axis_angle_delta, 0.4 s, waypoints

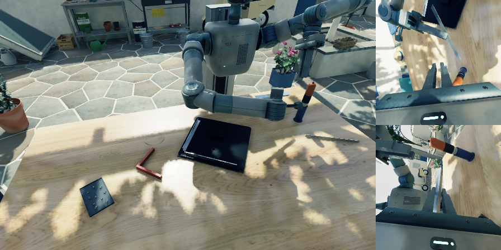R 511 41 206, -76 56 -33, 31 -14 -94, 20. L 515 156 304, 43 -23 -87, -89 7 -46, 13. Base. Camera 1225 -558 743, -75 17 -64, 24 97 -3

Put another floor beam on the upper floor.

right position: 3.1 -0.5 2.8; rotation: -0.14 0.72 -0.68 20.6; gripper: 0.0
left position: 0.0 -4.1 0.2; rotation: -0.41 -0.65 0.64 6.6
